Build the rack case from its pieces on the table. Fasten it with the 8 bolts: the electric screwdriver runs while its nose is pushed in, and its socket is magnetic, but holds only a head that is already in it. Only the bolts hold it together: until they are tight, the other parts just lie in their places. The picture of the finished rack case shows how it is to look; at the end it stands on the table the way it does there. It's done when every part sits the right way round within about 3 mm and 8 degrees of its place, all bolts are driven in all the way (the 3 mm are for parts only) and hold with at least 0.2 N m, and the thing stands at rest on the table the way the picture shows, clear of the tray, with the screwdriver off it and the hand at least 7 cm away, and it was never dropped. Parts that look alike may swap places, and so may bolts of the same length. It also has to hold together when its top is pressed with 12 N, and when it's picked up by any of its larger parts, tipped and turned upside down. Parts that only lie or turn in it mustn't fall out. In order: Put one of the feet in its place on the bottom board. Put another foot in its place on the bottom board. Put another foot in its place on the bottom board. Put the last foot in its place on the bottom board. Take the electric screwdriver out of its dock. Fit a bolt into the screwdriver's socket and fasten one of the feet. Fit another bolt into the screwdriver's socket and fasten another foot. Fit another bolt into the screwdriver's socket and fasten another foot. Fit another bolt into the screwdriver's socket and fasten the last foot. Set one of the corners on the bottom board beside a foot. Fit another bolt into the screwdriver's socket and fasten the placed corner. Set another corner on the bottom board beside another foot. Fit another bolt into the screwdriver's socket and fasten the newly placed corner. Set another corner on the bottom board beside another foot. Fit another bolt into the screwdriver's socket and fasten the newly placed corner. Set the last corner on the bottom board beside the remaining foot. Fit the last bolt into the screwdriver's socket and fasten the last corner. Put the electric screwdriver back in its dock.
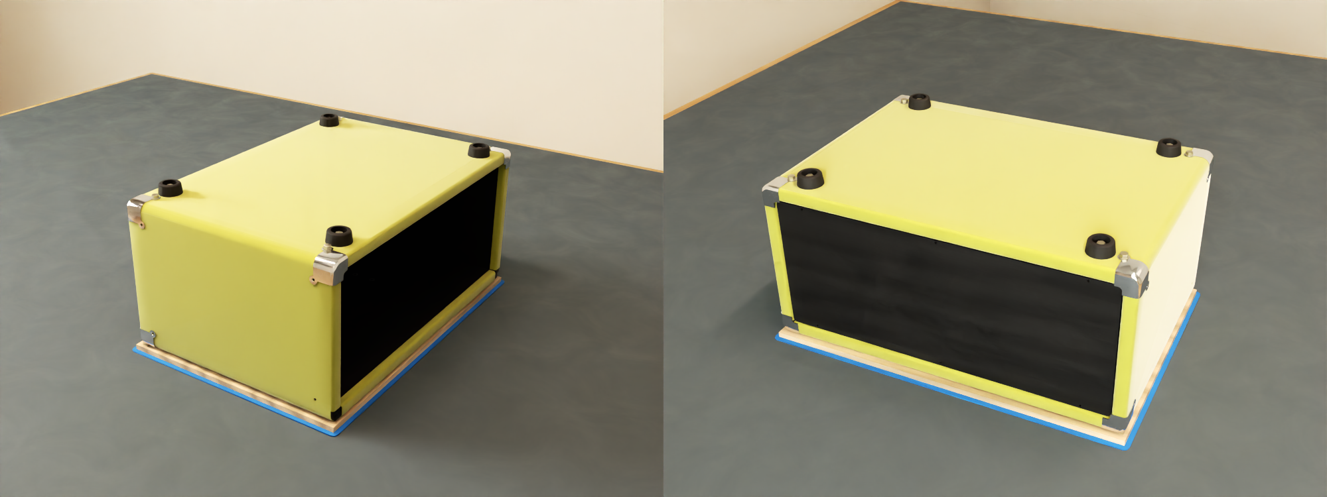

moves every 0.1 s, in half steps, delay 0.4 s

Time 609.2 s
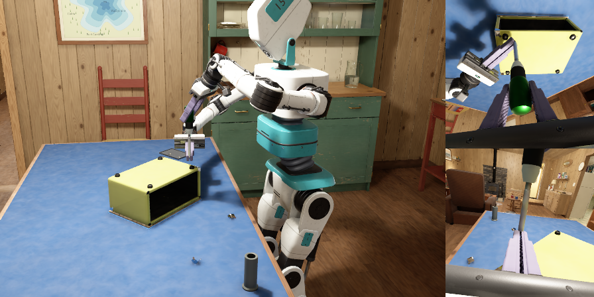C520 R469665672503511401400500497003e498642804 L463627674453584526453501412038e533583590

hold
R500496500498500501514
R500496500498500501512
hold
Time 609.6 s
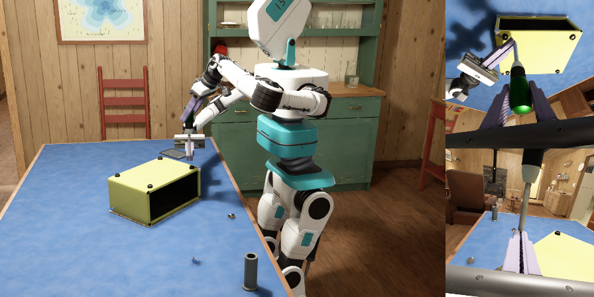C520 R469665672503511401400500497003e497642804 L463627674452584526453501412038e533583590

hold
hold
hold
hold
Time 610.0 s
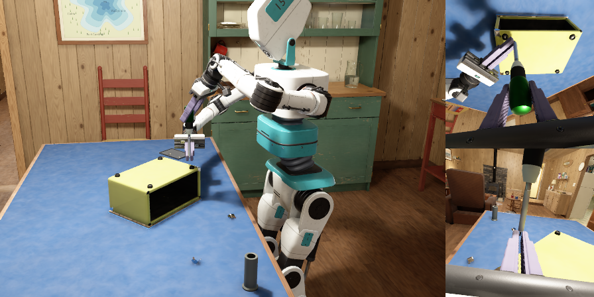C520 R469664672503510401400499497017e498642804 L464628674453584526453501412038e533584590

hold
hold
hold
hold
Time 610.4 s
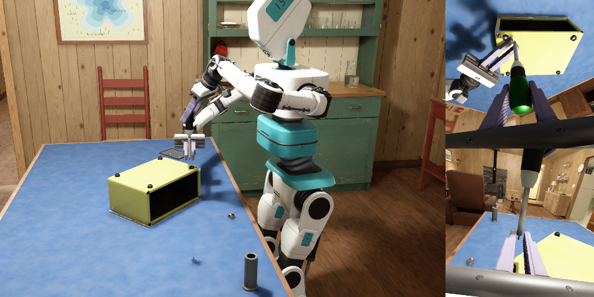C520 R469664672503510401400499497015e498642804 L463628674453584526453501412038e533584590

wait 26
R501498508
R500496520 L501496502
R495496535504500500500 L502496506500502500500
R488496549510498502500 L505496511500504500500
R477494558520498506500 L510504524500510500500
R468496562534498507500 L515514535500518500500
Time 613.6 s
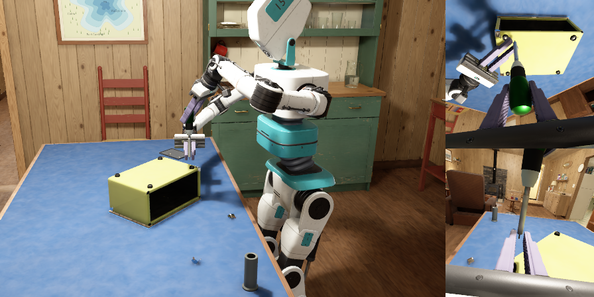C520 R469664674503510401400499497015e499642805 L463628675453584526453501412038e533584590

R461498561546498511500e479420522 L516522543500524500500
R455500557556498513500 L516526543500524500500
R450502555560498513500 L514524533500518500500
R450502555562496512500 L511518519500512500500
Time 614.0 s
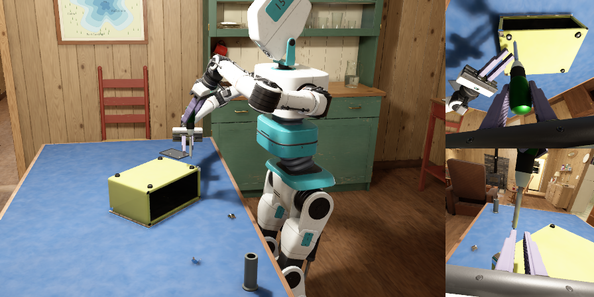C520 R465663686503526403400496495015e497629813 L466629680455584530446501416038e531585592

R451502554562496512500 L505508507500508500500
R453498553564494512500
R454496555563494510500 L500498500
R452494556563492510500
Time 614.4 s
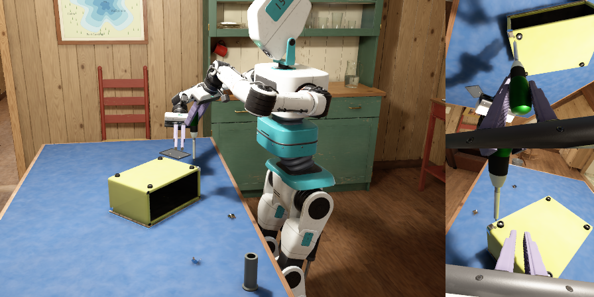C520 R454662699501564423401489490015e490615811 L469634687460584535435501424038e529588593

R452492560564490507500
R452490560563490505500
R456488554556492504500e469452424
R462488547549492503500
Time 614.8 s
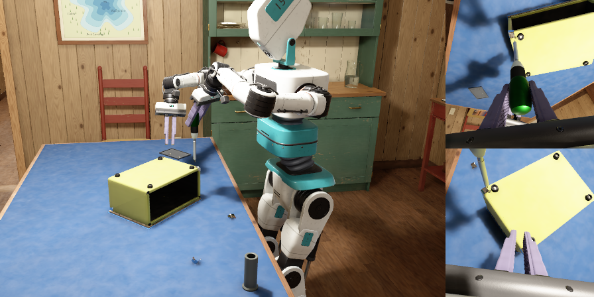C520 R443661711497592461403488480015e480606799 L469635687460584536434501425038e529589593

R470490537536494502500
R482494525522496501500
R492498512512498502500
hold
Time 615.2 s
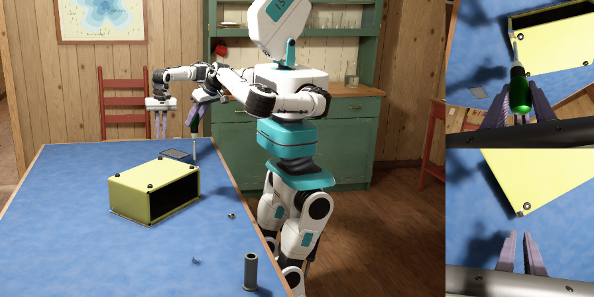C520 R433657723495600502405496470015e473597783 L469635687460585536434501425038e529589593

R499502498
R500502500
hold
hold
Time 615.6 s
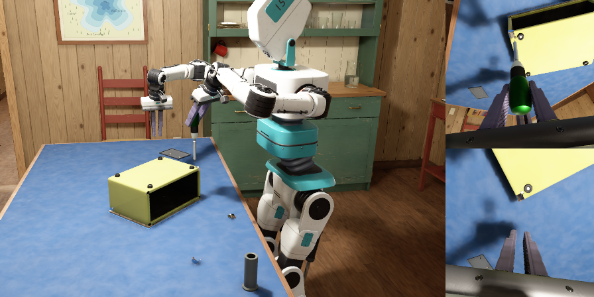C520 R430656726494599513405498469015e472595778 L469635687460584536434501425038e529589593

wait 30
L500500500
L499506498
L499512498
L501518497
L501520497
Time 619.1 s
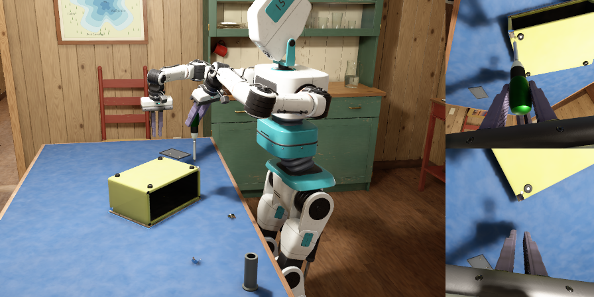C520 R430656726494599513405498468015e472595779 L469635687460584536434501425038e529589593

L501514497e503502497
L499510498
L500506500
L501504502
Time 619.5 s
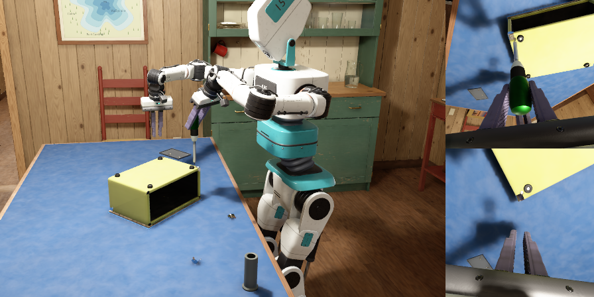C520 R430656726494599513405498468015e472595779 L469639687460584536434501425038e529591593

L503502501
L502502499
hold
hold
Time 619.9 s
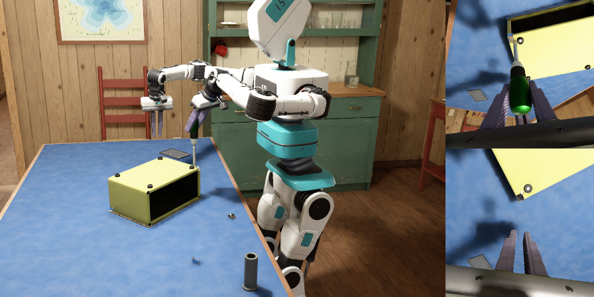C520 R430656726494599513405498468015e472595779 L469641687460584536434501425038e529591593

hold
hold
hold
hold
hold
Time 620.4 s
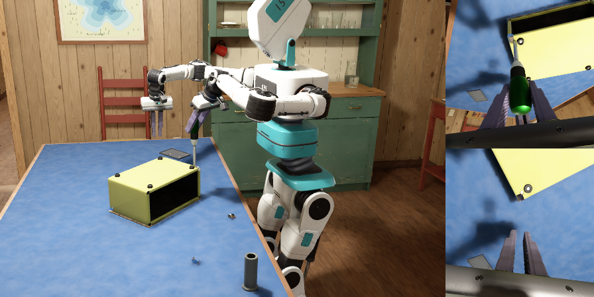C520 R430656726494599513405498468015e472595779 L469641687460584536434501425038e529592592

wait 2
L500500500
hold
L500502500
L500504500
L502502499
L504500498
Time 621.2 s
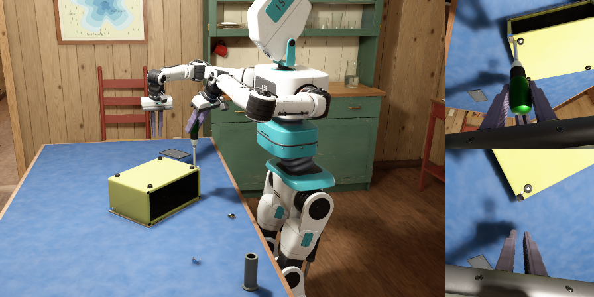C520 R430656726494599513405498468015e472595779 L469641687460584536434501425038e529592592

L501500502
L496500506
L496500502
L498500494
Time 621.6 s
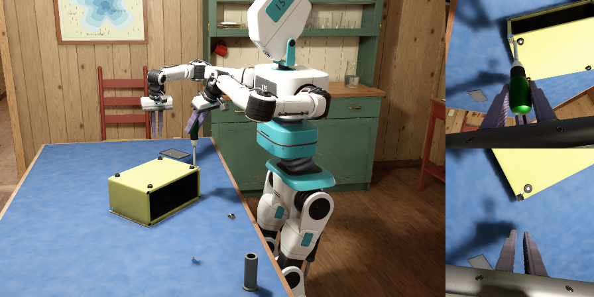C520 R430656726494599513405498468015e472595779 L469642687460584536434501425038e529592592

L503500497
L504500500
L499500503
L496500502
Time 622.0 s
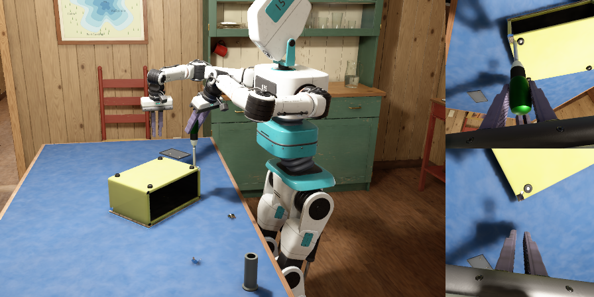C520 R430656726494599513405498468015e472595779 L468642687461585536434501425038e529592593

L498500496
L504500494
L502500499
L500502504
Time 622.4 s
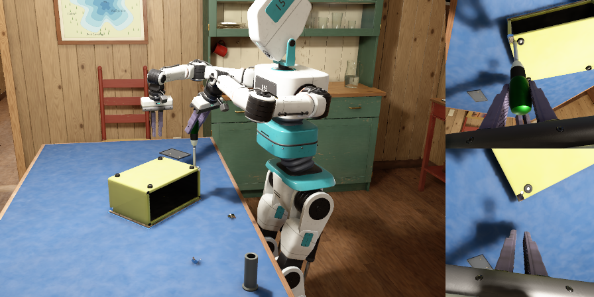C520 R430656726494599513405498468015e472595779 L469642687461585536434501425038e529592593

hold
L499506498
L500510496
L500512496
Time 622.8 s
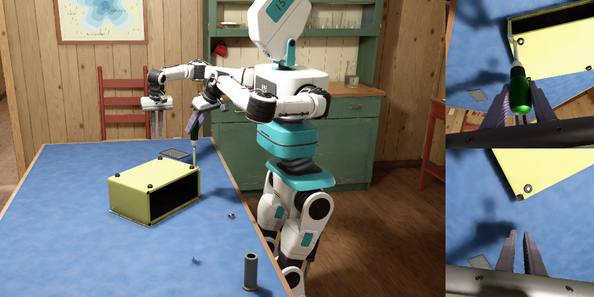C520 R430656726494599513405498468015e472595779 L469642687460584536434501425038e529592593

hold
L500510500
hold
hold
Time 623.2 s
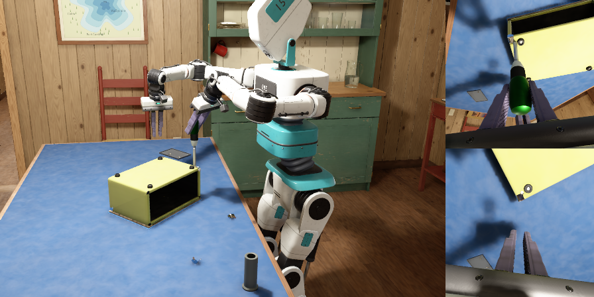C520 R430656726494599513405498468015e472595779 L469642687460584537434501425038e529593592

hold
hold
hold
hold
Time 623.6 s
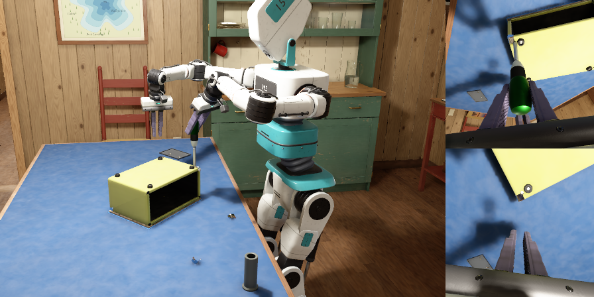C520 R430656726494599513405498468015e472595779 L469643687460584536434501425038e529593592

hold
hold
hold
hold
